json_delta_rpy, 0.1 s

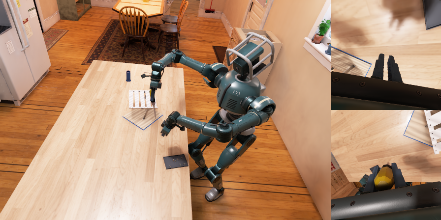R 538 -234 308, 25 27 -93, -52 -78 -36, 27. L 519 -72 123, 8 -32 -95, 80 58 -13, 10. Base. Camera 1070 781 1180, -41 -65 -64, -88 47 9

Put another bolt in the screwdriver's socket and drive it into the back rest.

{"right": {"position": {"x": 5.2, "y": -14.5, "z": 4.0}, "rotation": {"roll": -2.3, "pitch": -0.1, "yaw": -0.2}, "grip": 0.13}, "left": {"position": {"x": -2.4, "y": 9.4, "z": -4.0}, "rotation": {"roll": 0.6, "pitch": 2.5, "yaw": 7.7}}}
